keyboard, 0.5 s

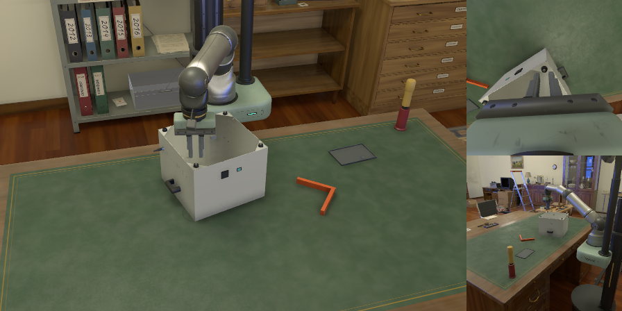R -89 826 1201, 1 100 0, -100 1 -7, 18. Base. Camera 1065, 1 57 82, 100 -2 0

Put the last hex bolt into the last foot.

> d55 r15 w30 q25 z2
